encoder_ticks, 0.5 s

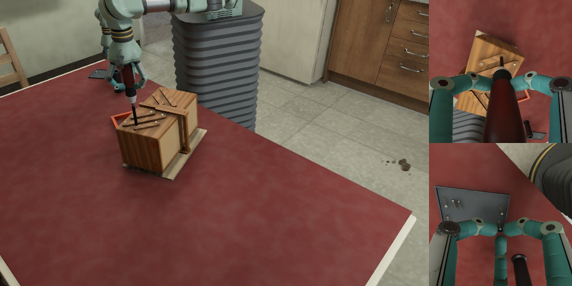R joints 68 39 -85 99 -139 100 83, 489 -201 75, 0 0 -100, -58 81 0, 11, tips 0 -14 133, 12 7 133, -12 7 133. L joints 115 59 -117 55 -115 113 -34, 519 576 324, 0 1 -100, 99 16 1, 26, tips 0 23 132, 18 -9 132, -17 -8 132. Torso joints 399. Base. Camera 634 1547 835, -29 -74 -61, -93 37 -1
2823,2497,1081,3171,466,3190,2991,11,0,-14,133,12,7,133,-12,7,133,3358,2714,719,2677,743,3336,1666,26,0,23,132,18,-9,132,-17,-8,132,399,0,0,2048

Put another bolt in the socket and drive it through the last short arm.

2823,2498,1081,3172,466,3190,2991,11,0,-14,133,12,7,133,-12,7,133,3363,2722,718,2693,739,3337,1673,11,0,7,121,-1,3,116,0,2,119,399,0,0,2048
